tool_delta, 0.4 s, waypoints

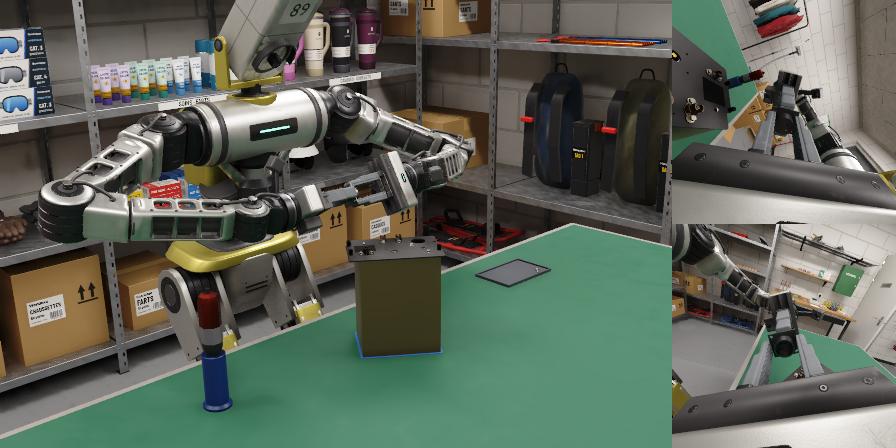R -2 389 1417, 75 1 66, 58 -50 -65, 34. L 22 388 1433, -75 0 -66, -34 -86 37, 24. Base. Camera 1420, -1 30 95, 100 4 0

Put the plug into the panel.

R500500502500500500466 L500500500500500500476 B500500500
